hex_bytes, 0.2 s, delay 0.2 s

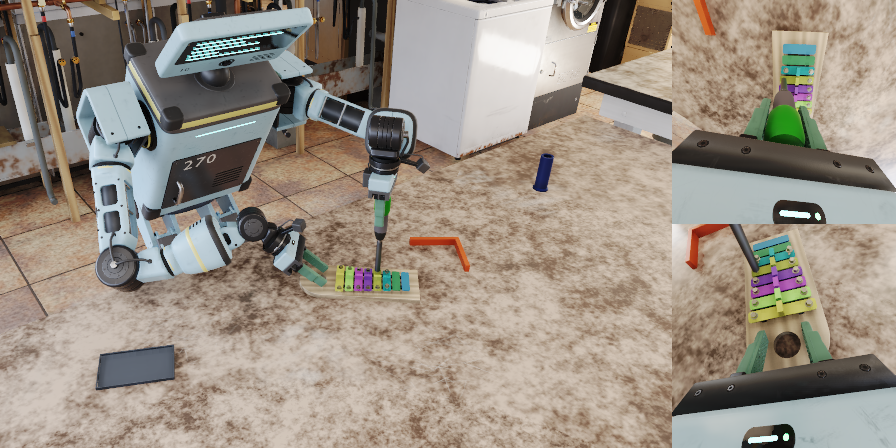R -11 888 1210, 77 63 -4, -5 0 -100, 48. L 124 738 1234, 1 100 0, -25 0 -97, 38. Base. Camera 915, 1 53 85, 100 -3 0

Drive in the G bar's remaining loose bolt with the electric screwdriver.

8008008008008008009147FE802807800800800BFC800800800
